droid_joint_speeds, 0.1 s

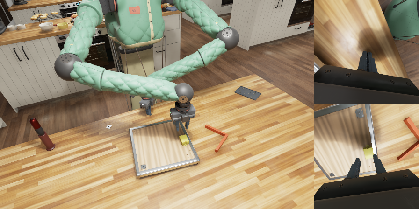R joints 73 28 -93 89 -106 78 71, 805 -45 129, 0 0 -100, 14 99 0, 38. L joints 73 12 -117 108 63 -67 -29, 500 -126 14, 0 0 -100, -71 71 0, 3. Torso joints 814. Base. Camera 1391 -356 821, -74 24 -63, 36 93 -7

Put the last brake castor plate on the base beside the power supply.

[-0.04, 0.39, -0.01, 0.49, -0.09, 0.00, 0.28, 0.66, 0.00, 0.00, 0.00, 0.00, 0.00, 0.00, 0.00, 1.00, 0.000, 0.000, 0.000, 0.00]
